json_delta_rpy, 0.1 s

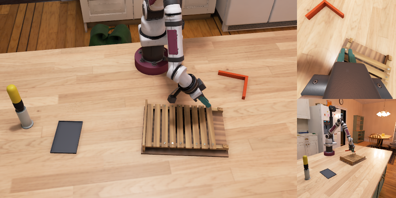R 340 162 73, -10 56 -82, 98 18 0, 11. Camera 1131 -171 995, -67 9 -74, 13 99 0

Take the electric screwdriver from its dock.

{"arm": {"position": {"x": 0.0, "y": 0.0, "z": 1.0}}}
